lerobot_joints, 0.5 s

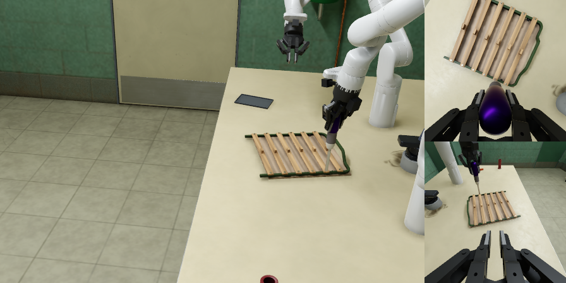R joints -65 43 -48 99 -22 73 121, 437 -338 249, 0 83 -56, 100 0 0, 15. L joints -23 17 -74 125 24 40 -13, 310 107 196, 13 -17 -98, -79 -61 0, 37. Camera 543 1535 884, 9 -87 -48, -99 -12 3
{"right_j1.pos": -64.6, "right_j2.pos": 43.3, "right_j3.pos": -47.7, "right_j4.pos": 98.8, "right_j5.pos": -22.2, "right_j6.pos": 73.1, "right_j7.pos": 120.8, "right_grip.pos": 18, "left_j1.pos": -23.0, "left_j2.pos": 16.9, "left_j3.pos": -73.7, "left_j4.pos": 125.2, "left_j5.pos": 24.3, "left_j6.pos": 39.6, "left_j7.pos": -13.1, "left_grip.pos": 43}

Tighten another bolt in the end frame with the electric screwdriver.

{"right_j1.pos": -64.6, "right_j2.pos": 43.3, "right_j3.pos": -47.7, "right_j4.pos": 98.8, "right_j5.pos": -22.2, "right_j6.pos": 73.1, "right_j7.pos": 120.8, "right_grip.pos": 18, "left_j1.pos": -22.5, "left_j2.pos": 17.2, "left_j3.pos": -73.3, "left_j4.pos": 125.3, "left_j5.pos": 24.6, "left_j6.pos": 39.6, "left_j7.pos": -13.1, "left_grip.pos": 0}
